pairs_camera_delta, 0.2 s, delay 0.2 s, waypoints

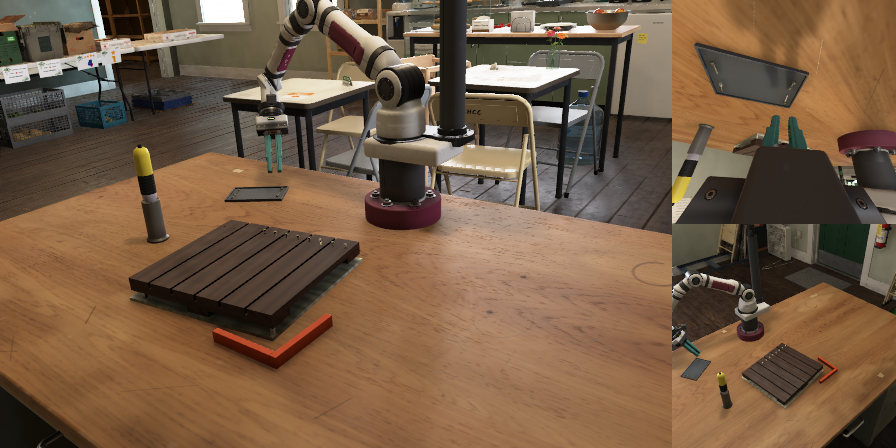R -156 -144 1503, 8 96 -28, 100 -8 3, 12. Camera 506, -7 -92 -38

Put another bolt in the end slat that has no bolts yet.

position x=+11 y=+20 z=+27 rotation rx=-5.0 ry=+4.4 rz=+1.2
